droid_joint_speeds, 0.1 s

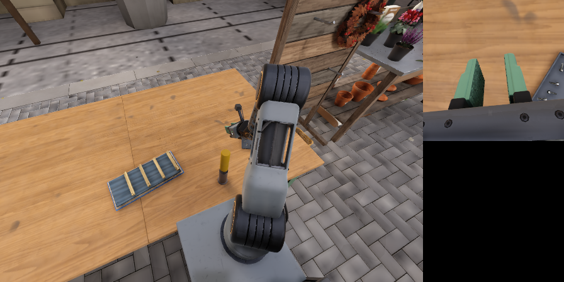R joints 34 38 122 118 38 24, 510 -176 117, 75 15 -64, 19 -98 -1, 28. Torso joints 514. Base. Camera 8 138 774, 56 -23 -79, -38 -92 0

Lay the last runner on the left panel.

[0.05, 0.01, -0.01, -0.03, 0.01, 0.01, 0.70, 0.000, 0.001, 0.000, -0.01]
